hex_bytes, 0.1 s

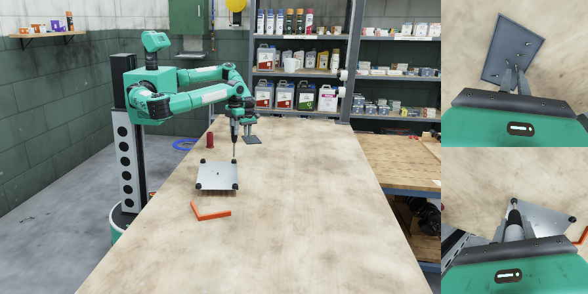R 67 514 1611, 0 100 0, 44 0 -90, 31. L 169 690 2082, 0 100 0, -91 0 -42, 14. Base. Camera 720, 0 35 94, 100 0 0

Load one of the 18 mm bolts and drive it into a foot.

800800800800800800CF5800809809800800800DEA800800800
